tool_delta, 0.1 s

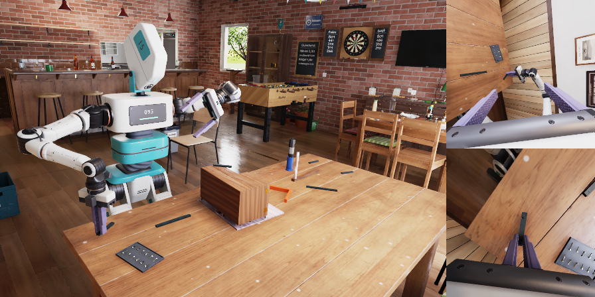R -446 665 1035, 1 100 1, 95 -1 -32, 13. L -131 285 1278, -65 50 -57, -38 -86 -33, 128. Base. Camera 1457, 1 30 96, 100 -4 0

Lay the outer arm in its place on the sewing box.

R511505473496509509493 L500500500
